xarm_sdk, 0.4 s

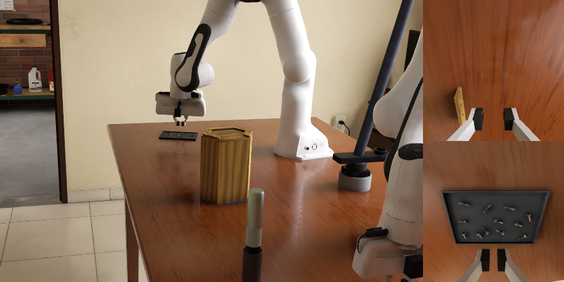R 430 -653 50, 0 0 -100, 95 -32 0, 10. L 244 613 49, 0 0 -100, -100 -5 0, 26. Camera 859 1436 626, -25 -92 -29, -97 25 3
right.set_servo_cartesian([430.4, -653.4, 50.2, 180.0, 0.2, 71.2])
right.set_gripper_position(102)
left.set_servo_cartesian([243.6, 613.2, 49.4, 179.9, 0.1, -87.4])
left.set_gripper_position(275)

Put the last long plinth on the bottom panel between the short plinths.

right.set_servo_cartesian([430.4, -653.3, 50.4, 180.0, 0.1, 71.2])
right.set_gripper_position(104)
left.set_servo_cartesian([242.7, 613.8, 44.6, 179.9, 0.0, -87.3])
